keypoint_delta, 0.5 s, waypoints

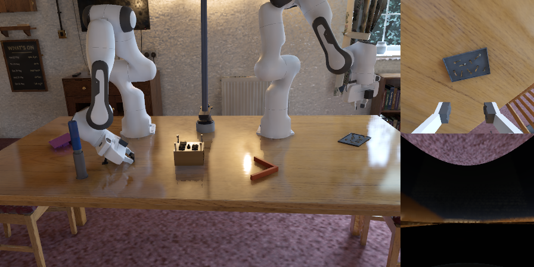R -322 568 1316, 75 65 11, -15 0 99, 58. L 706 419 1466, 0 100 0, 87 0 50, 46. Camera 585, -1 34 94, 100 4 0

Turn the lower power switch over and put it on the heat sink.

R500500500495501539507501460 L500500500
